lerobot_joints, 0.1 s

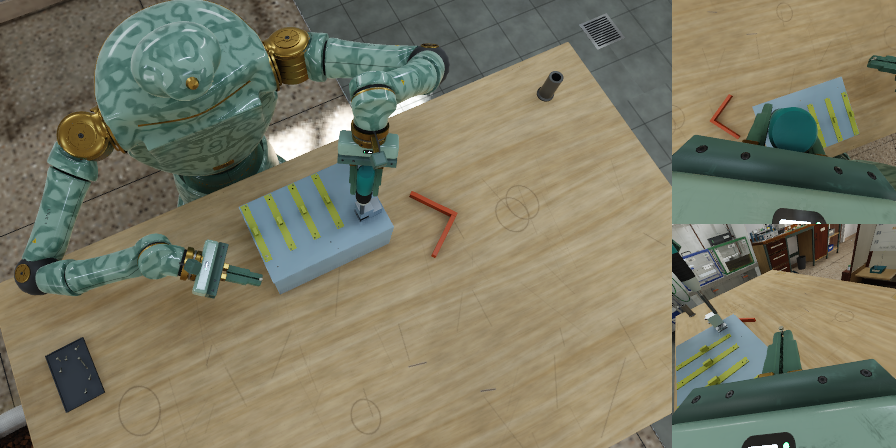R joints 80 48 -61 127 64 -46 -138, 552 -35 228, 55 78 -29, 82 -58 0, 2. L joints 119 55 -56 112 146 -129 77, 505 238 348, 41 -23 -88, -50 -86 -1, 33. Torso joints 178. Base. Camera 864 8 1384, -29 13 -95, 43 90 0
{"right_j1.pos": 80.5, "right_j2.pos": 47.5, "right_j3.pos": -60.8, "right_j4.pos": 127.4, "right_j5.pos": 63.9, "right_j6.pos": -46.0, "right_j7.pos": -138.4, "right_grip.pos": 2, "left_j1.pos": 118.7, "left_j2.pos": 55.5, "left_j3.pos": -56.2, "left_j4.pos": 112.2, "left_j5.pos": 146.3, "left_j6.pos": -129.0, "left_j7.pos": 76.6, "left_grip.pos": 30, "t1.pos": 177.5, "forward.pos": 0.0, "left.pos": 0.0, "turn_left.pos": 0.0}

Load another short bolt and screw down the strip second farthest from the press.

{"right_j1.pos": 80.5, "right_j2.pos": 47.7, "right_j3.pos": -60.7, "right_j4.pos": 127.6, "right_j5.pos": 63.9, "right_j6.pos": -45.9, "right_j7.pos": -138.4, "right_grip.pos": 0, "left_j1.pos": 122.0, "left_j2.pos": 53.0, "left_j3.pos": -57.9, "left_j4.pos": 110.0, "left_j5.pos": 147.9, "left_j6.pos": -130.2, "left_j7.pos": 78.4, "left_grip.pos": 0, "t1.pos": 177.7, "forward.pos": -0.1, "left.pos": 0.0, "turn_left.pos": 0.0}
